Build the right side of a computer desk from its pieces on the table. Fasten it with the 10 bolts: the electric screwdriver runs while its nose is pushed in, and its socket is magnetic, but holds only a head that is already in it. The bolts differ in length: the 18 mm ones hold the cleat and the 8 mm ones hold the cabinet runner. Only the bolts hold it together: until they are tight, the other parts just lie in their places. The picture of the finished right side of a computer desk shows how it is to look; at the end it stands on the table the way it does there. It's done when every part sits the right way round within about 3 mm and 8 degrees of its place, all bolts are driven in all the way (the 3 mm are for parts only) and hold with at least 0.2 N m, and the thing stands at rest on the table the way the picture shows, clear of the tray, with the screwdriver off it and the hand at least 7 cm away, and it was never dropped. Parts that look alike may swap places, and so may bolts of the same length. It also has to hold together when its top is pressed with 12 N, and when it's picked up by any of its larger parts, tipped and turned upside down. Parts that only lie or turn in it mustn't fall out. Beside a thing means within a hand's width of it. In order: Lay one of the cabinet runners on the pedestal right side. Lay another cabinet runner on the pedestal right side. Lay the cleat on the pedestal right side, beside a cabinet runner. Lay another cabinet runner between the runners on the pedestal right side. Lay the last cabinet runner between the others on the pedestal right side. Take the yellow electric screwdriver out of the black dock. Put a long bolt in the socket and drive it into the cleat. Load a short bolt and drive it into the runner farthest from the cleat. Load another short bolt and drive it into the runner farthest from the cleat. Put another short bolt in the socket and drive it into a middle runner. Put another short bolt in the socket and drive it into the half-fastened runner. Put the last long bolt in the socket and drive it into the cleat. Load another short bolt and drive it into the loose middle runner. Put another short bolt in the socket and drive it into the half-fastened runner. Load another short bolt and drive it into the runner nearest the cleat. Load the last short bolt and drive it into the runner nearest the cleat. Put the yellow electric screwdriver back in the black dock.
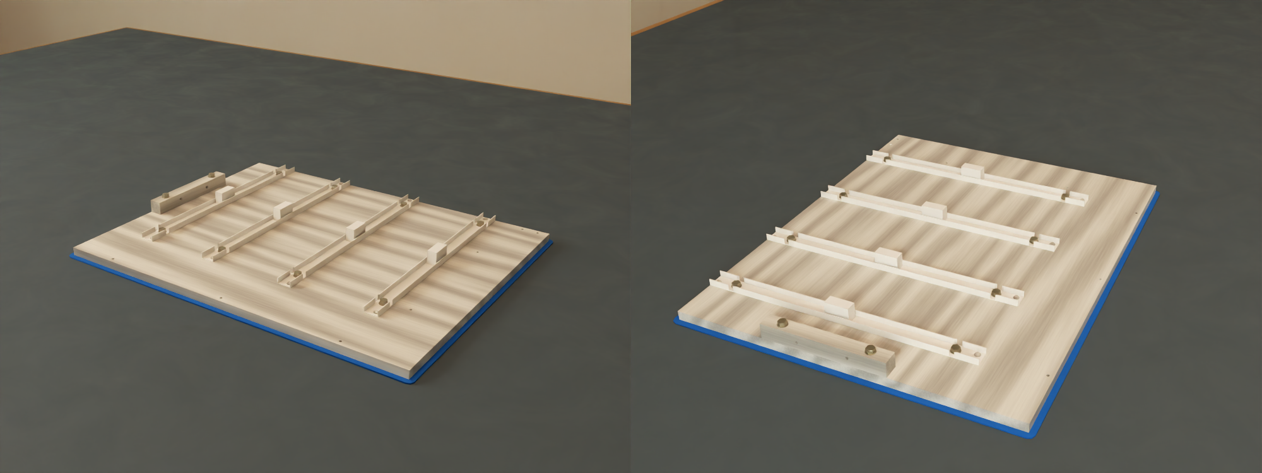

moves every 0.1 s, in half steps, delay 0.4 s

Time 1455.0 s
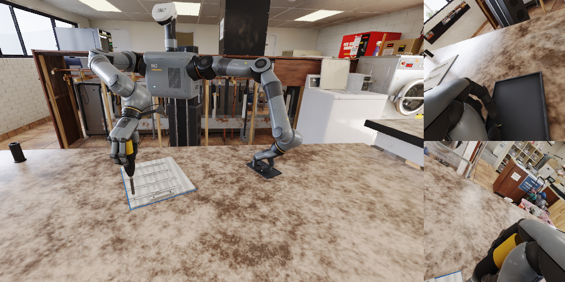C522 R432575398501600495471496404027t517527623i526571625m506570624r486542556e378501484 L561617452500600499590500457004t517468607i525439609m506456575r487460566e558507495

Ri500482495m499484493 L500502500
Ri500482495m499484493 L500502500
Ri500482495m499484494 L500504500
Rt505533487i500482495m499484494 L500500500
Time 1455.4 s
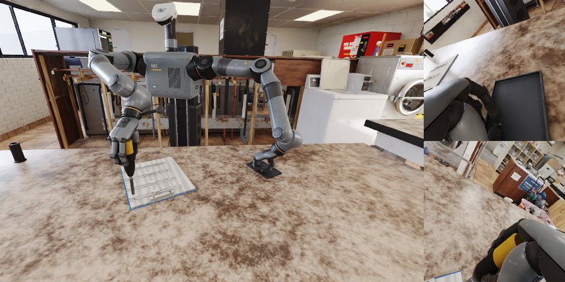C522 R432575398501600495471496404027t517527623i526571625m506570624r486542556e378501484 L561617452500600499590500457004t517468607i525439609m506456575r487460566e558508494

Ri500482495m499484494 Lt500500501
Ri500482495m499484493
Rt504533487i500482495m499484494
Ri500482495m499484494 L499500502i500499500
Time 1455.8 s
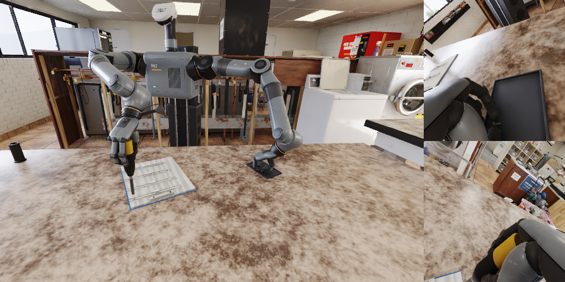C522 R432575398501600495471496404027t517527623i526571625m506570624r486542556e378501484 L561618452500600499590500457004t517468607i525439608m506456575r487460566e558508494

Ri500482495m499484494
Ri500482495m499484494
Ri500482495m499484494 Lt501501500
Ri500482495m499484494 Li500501500
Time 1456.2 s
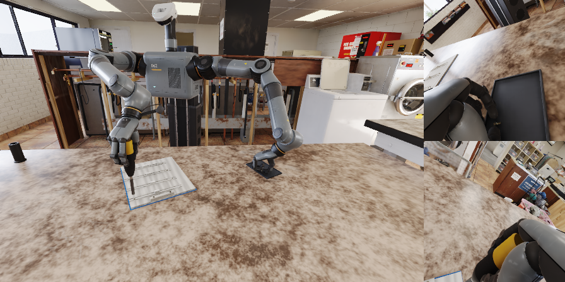C522 R432575398501600495471496404027t518527623i526571625m506569624r486542556e378501484 L561618452500600499590500457004t517468608i525439609m506456575r487460566e558508494

Ri500482495m499484494
Ri500482495m499484494
Ri500482495m499484494
Ri500482495m499484494
Rt503533487i500482495m499484494
Ri500482495m499484494 Lt499500500
Ri500482495m499484494 Li500499501
Ri500482495m499484493
Ri500482495m499483493 Lt500497500i500503500
Ri500482495m499483493 L500502500t500495500i499505500
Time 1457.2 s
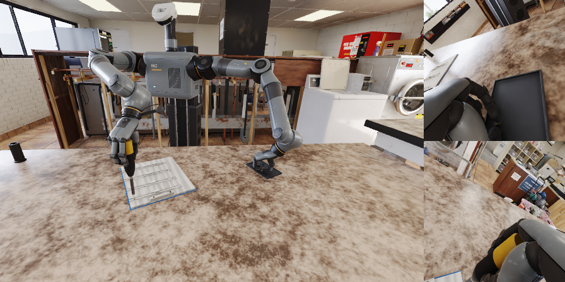C522 R432575398501600495471496404027t517527623i526571625m506570624r486542556e378501484 L561618452500600499590500457005t518469607i525439609m506456575r487460566e558508494

Ri500482495m499484493
Ri500482495m499484493 L500498500t500497500i499505500
Ri500482495m499484493 Lt500498500i499505500
Ri500482495m499484494 Lt500497500i499505500
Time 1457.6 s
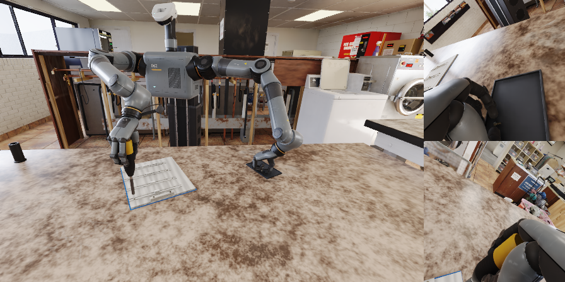C522 R432575398501600495471496404027t517527623i526571625m506570624r486542556e378501484 L561618452500600499590500457004t517468607i525440609m506456575r487460566e558508494

Rt505533487i500482495m499484494 L499504502t500501500i500500499
Ri500482495m499484494 Lt501499499i500501499m500500498r500500498
Ri500482495m499484493 Lm500500497r500500497
Rt504533487i500482495m499484493 Lt501498500i500502500m500500497r500500497
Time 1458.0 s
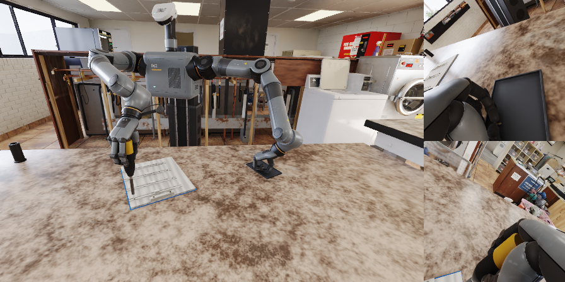C522 R432575398501600495471496404027t517527623i526571625m506570624r486542556e378501484 L561618452500600499590500457000t517463607i524447609m506456575r487460566e558508494

Ri500482495m499484494 L502502501m500500497r500500497
Ri500482495m499484494 Lm500500497r500499498
Ri500482495m499484494
Ri500482495m499484494
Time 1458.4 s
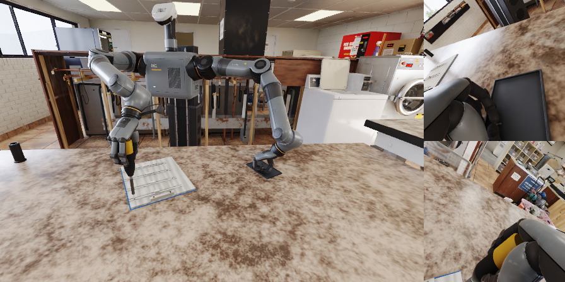C522 R432575398501600495471496404027t517527623i526571625m506570624r486542556e378501484 L561618452500600499590500457000t517463607i524447608m506456573r487460565e558508494

Ri500482495m499484494 Li500502499
Ri500482495m499484494
Ri500482495m499484494 Lt500498500
Ri500482495m499484493 Lt500499500
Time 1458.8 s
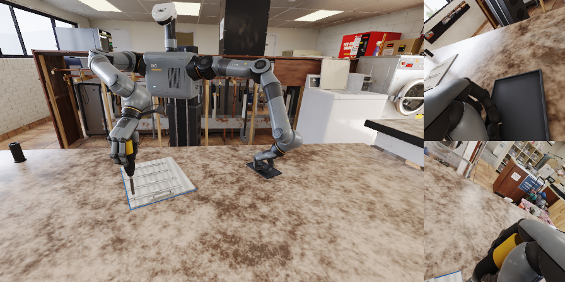C522 R432575398501600495471496404027t517527623i526571625m506570624r486542556e378501484 L561618452500600499590500457000t517463607i524448609m506456570r487459562e558508494

Ri500482495m499484493 Lt500499500
Ri500482495m499484494 L499502502i500501500
Ri500482495m499484494
Ri500482495m499484494
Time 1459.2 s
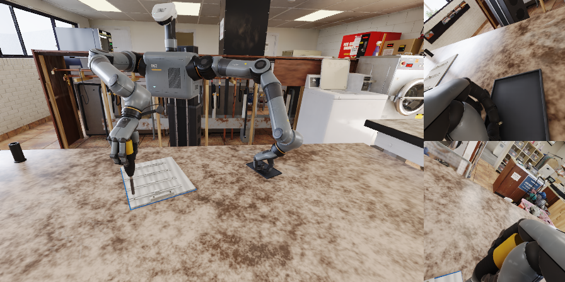C522 R432575398501600495471496404027t517527623i526571625m506570624r486542556e378501484 L561618452500600499590500457000t517462607i524449608m506456569r487459562e558508494

Ri500482495m499484494
Ri500482495m499484494 Lt500499500
Ri500482495m499484494
Ri500482495m499484494
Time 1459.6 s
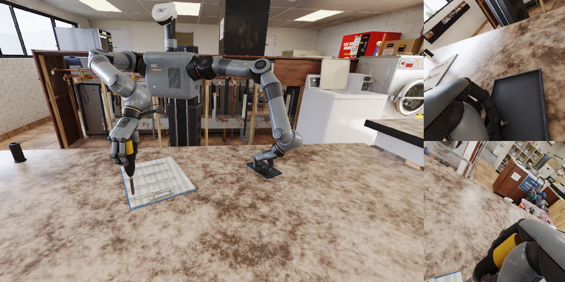C522 R432575398501600495471496404027t517527623i526571625m506570624r486542556e378501484 L561618452500600499590500457000t517461607i524450608m506456569r487459562e558508494

Ri500482495m499484494
Ri500482495m499484493
Ri500482495m499484493
Ri500482495m499484494
Ri500482495m499484494
Ri500482495m499484494
Ri500482495m499484494
Ri500482495m499484494
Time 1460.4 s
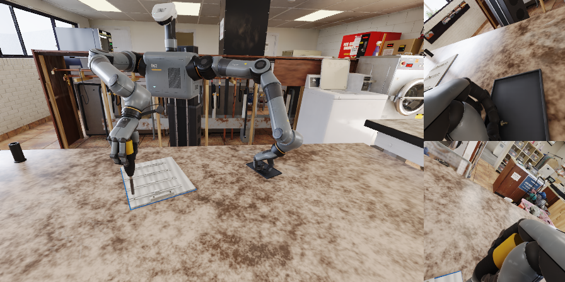C522 R432575398501600495471496404027t517527623i526571625m506570624r486542556e378501484 L561618452500600499590500457000t517461606i524450608m506456569r487459562e558508494

Ri500482495m499484494 L499496502
Ri500482495m499484494 L500486500500498500500
Ri500482495m499484494 L502484501500486500500i500501500
Ri500482495m499484493 L505490504500472500500
Ri500482495m499484493 L500500500500504500500
Ri500482495m499484494 L496502498
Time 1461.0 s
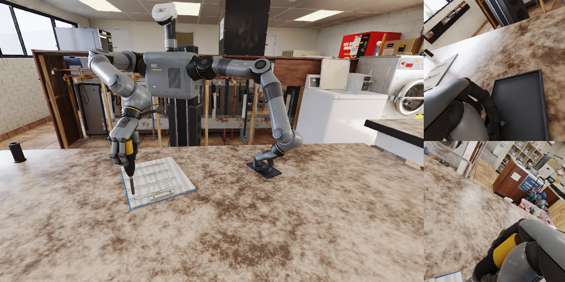C522 R432575398501600495471496404027t517527623i526571625m506570624r486542556e378501484 L561617452500600499590500457000t517461607i524450608m506456569r487459562e558507495

Ri500482495m499484494 Li500501499
Ri500482495m499484494
Ri500482495m499484494 Lt500498500
Ri500482495m499484494
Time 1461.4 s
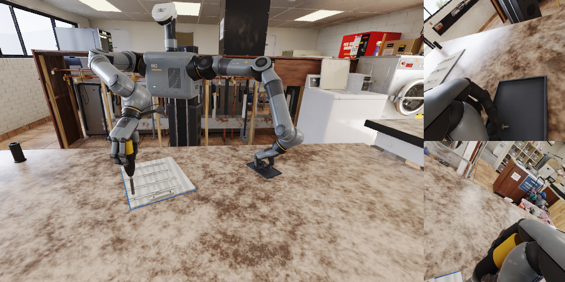C522 R433575398501600495471496404027t517527623i526571625m506570624r486542556e378501484 L561616452500600499591500460000t517461607i524450608m506456569r487459562e559507495

Ri500482495m499484494 Lt500499500i500500499
Ri500482495m499484494 Lt500503500i500496501m500500502r500501502
Ri500482495m499484494 Lt500507501i501491501m500500505r500501504
Ri500482495m499484493 Lt500507500i501490501m500500505r500501505
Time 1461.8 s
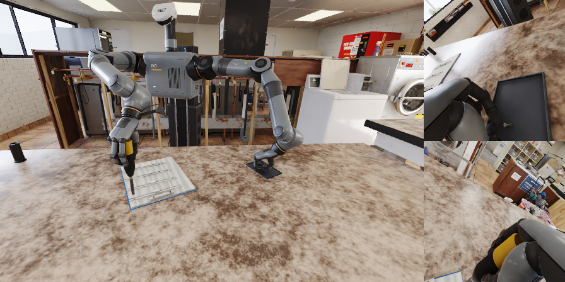C522 R432575398501600495471496405027t517527623i526571625m506570624r486542556e378501484 L561616452500600499591500459000t517461607i524450608m506456569r487459562e559507495

Ri500482495m499484493 Lt500505500r500500503
Ri500482495m499484494
Ri500482495m499484494
Ri500482495m499484494
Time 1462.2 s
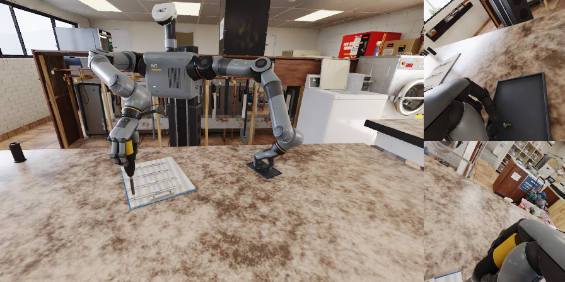C522 R432575398501600495471496404027t517527623i526571625m506570624r486542556e378501484 L561616452500600499591500459001t517466608i525442609m506456574r487460565e559507495

Ri500482495m499484494
Ri500482495m499484494 L499498502
Ri500482495m499484494 L499494502
Ri500482495m499484494 L500486500
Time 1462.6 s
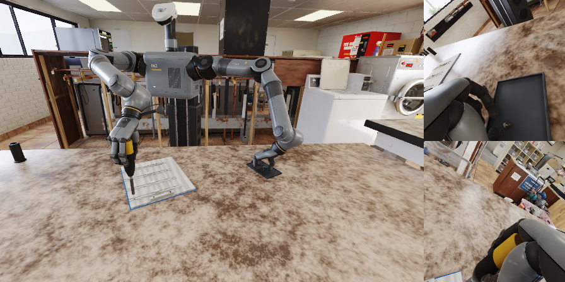C522 R432575398501600495471496404027t517527623i526571625m506570624r486542556e378501484 L561616452500600499591500459005t517468607i525439609m506456575r487460567e559507495

Ri500482495m499484494 L500486500
Ri500482495m499484493
Ri500482495m499484493
Ri500482495m499484494
Ri500482495m499484494
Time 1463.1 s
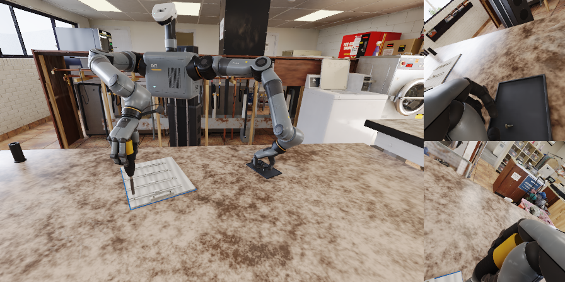C522 R432575398501600495471496404027t517527623i526571625m506570624r486542556e378501484 L561614452500600499591500459005t517469607i525439609m506456575r487460567e559505496

Ri500482495m499484494 L500498500t500498500i500502500
Ri500482495m499484494 L500488500t501496499i500502499
Ri500482495m499484494 L500474500t501494498i500505498m500500497r500500497
Ri500482495m499484494 L499462502t501492497i499507496
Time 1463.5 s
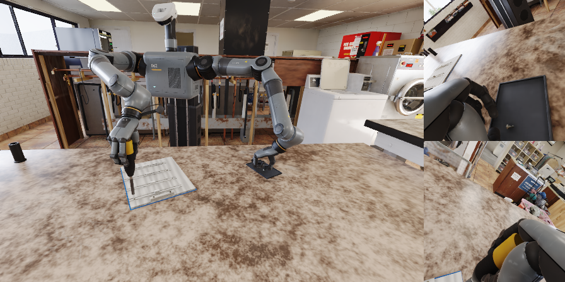C522 R432575398501600495471496404027t517527623i526571625m506570624r486542556e378501484 L561614452500600499591500459005t517469607i525439609m506456575r487460567e559505496

Ri500482495m499484494 L498456504m500500497r500500497
Ri500482495m499484494 L499460502t499504502i500497502m500500503r500500502
Ri500482495m499484494 L499470502m500500503r500500503
Ri500482495m499484493 L501486503
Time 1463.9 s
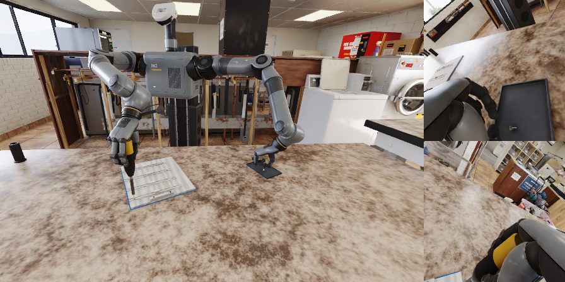C522 R432575398501600495471496404027t517527623i526571625m506570624r486542556e378501484 L561609451500600499591500459000t518462606i525444607m506456572r487460564e560502498

Ri500482495m499484493
Ri500482495m499484494 L502500501
Ri500482495m499484494
Rt503533487i500482495m499484494
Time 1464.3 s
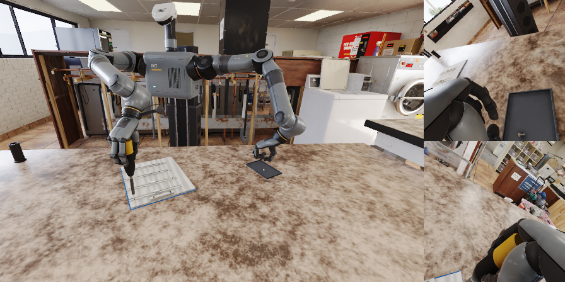C522 R432575398501600495471496404027t517527623i526571625m506570624r486542556e378501484 L561603452500600499591500459000t517466607i525441609m506456575r487460566e560497500

Ri500482495m499484494
Ri500482495m499484494
Ri500482495m499483493
Rt505533487i500482495m499483493
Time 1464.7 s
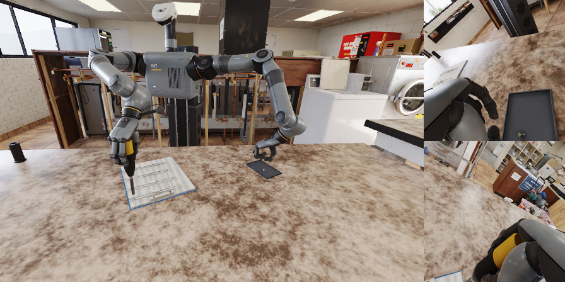C522 R432575398501600495471496404027t517527623i526571625m506570624r486542556e378501484 L561603452500600499591500459001t517466607i525441609m506456575r487460567e560498500

Ri500482495m499483493
Ri500482495m499483493
Ri500482495m499483493
Ri500482495m499483493
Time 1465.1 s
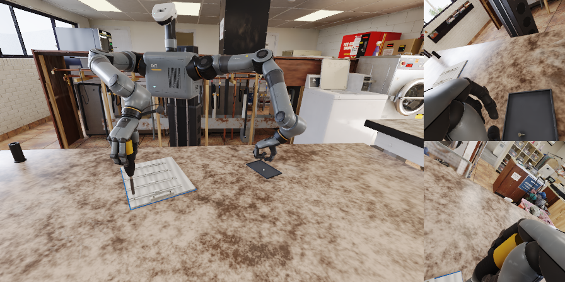C522 R432575398501600495471496404027t516527623i526571625m506570624r486542556e378501484 L561603452500600499591500459001t517466607i525441609m506456575r487460567e560498500

Ri500482495m499483493
Ri500482495m499483493
Ri500482495m499483493
Ri500482495m499483493
Ri500482495m499483493
Ri500482495m499483493
Ri500482495m499483493
Ri500482495m499483493
Ri500482495m499483493
Ri500482495m499483493
Ri500482495m499483493
Ri500482495m499483493
Ri500482495m499483493
Ri500482495m499483493
Ri500482495m499483493
Ri500482495m499483493
Ri500482495m499483493
Ri500482495m499483493
Ri500482495m499483493
Ri500482495m499483493
Ri500482495m499483493
Ri500482495m499483493
Ri500482495m499483493
Ri500482495m499483493
Ri500482495m499483493
Ri500482495m499483493
Ri500482495m499483493
Ri500482495m499483493
Ri500482495m499483493
Ri500482495m499483493
Ri500482495m499483493
Ri500482495m499483493
Ri500482495m499483493
Rt505533487i500482495m499483493
Ri500482495m499483493
Ri500482495m499483493
Ri500482495m499484493
Ri500482495m499484493
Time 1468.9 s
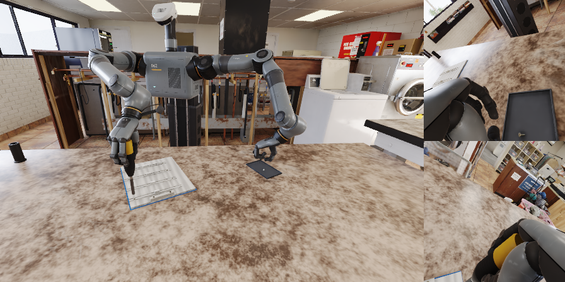C522 R432575398501600495471496404027t517527623i526571625m506570624r486542556e378501484 L561603452500600499591500459001t517466607i525441609m506456575r487460567e560498500

Ri500482495m499484494
Ri500482495m499484494
Ri500482495m499484494
Ri500482495m499484494
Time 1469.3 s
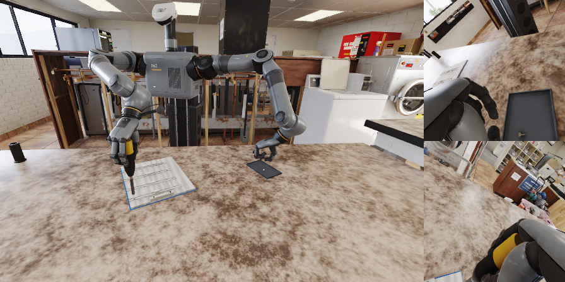C522 R432575398501600495471496404027t517527623i526571625m506569624r486542556e378501484 L561603452500600499591500459001t517466607i525441609m506456575r487460567e560498500

Ri500482495m499484494
Ri500482495m499484494
Ri500482495m499484494
Ri500482495m499484493
Rt504533487i500482495m499484493
Ri500482495m499484494
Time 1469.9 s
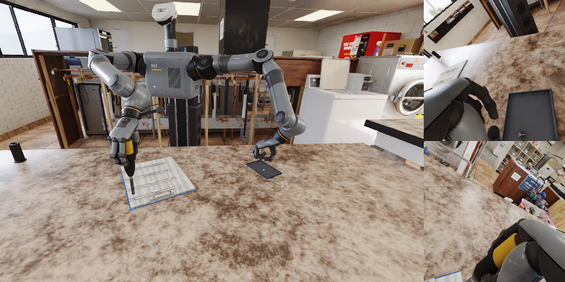C522 R432575398501600495471496404027t517527623i526571625m506569624r486542556e378501484 L561603452500600499591500459001t517466607i525441609m506456575r487460567e560498500

Ri500482495m499484494
Ri500482495m499484494
Ri500482495m499484494
Ri500482495m499484494
Ri500482495m499484494
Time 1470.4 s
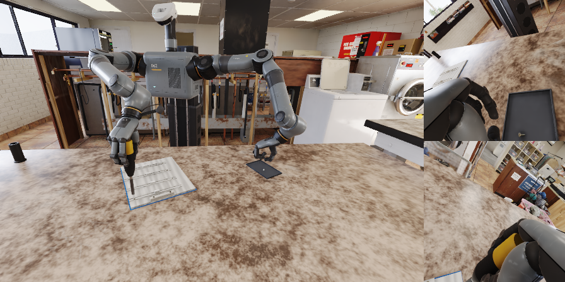C522 R432575398501600495471496404027t517527623i526571625m506569624r486542556e378501484 L561603452500600499591500459001t517466607i525441609m506456575r487460567e560498500

Ri500482495m499484494
Ri500482495m499484494
Ri500482495m499484494
Ri500482495m499484494
Rt503533487i500482495m499484493
Ri500482495m499484493
Ri500482495m499484494
Ri500482495m499484494
Rt504533487i500482495m499484494
Ri500482495m499483493
Ri500482495m499483493
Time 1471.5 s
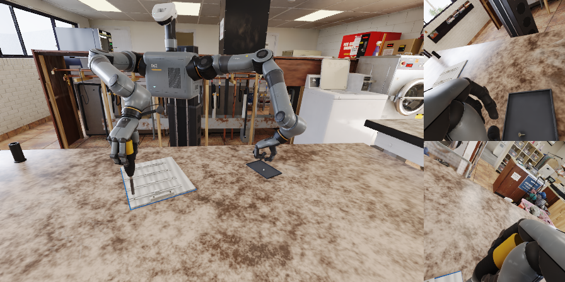C522 R432575398501600495471496404027t517527623i526571625m506570624r486542556e378501484 L561603452500600499591500459001t517466607i525441609m506456575r487460567e560498500

Ri500482495m499483493
Ri500482495m499483493
Ri500482495m499484493
Ri500482495m499484493
Ri500482495m499483493
Ri500482495m499484494
Ri500482495m499484494
Rt505533487i500482495m499484493
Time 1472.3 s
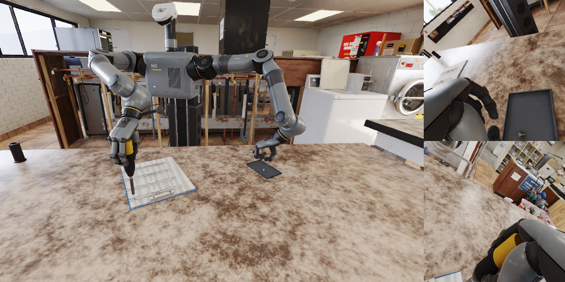C522 R432575398501600495471496404027t517527623i526571625m506570624r486542556e378501484 L561603452500600499591500459001t517466607i525441609m506456575r487460567e560498500

Ri500482495m499483493
Ri500482495m499483493
Ri500482495m499484494
Rt504533487i500482495m499484494
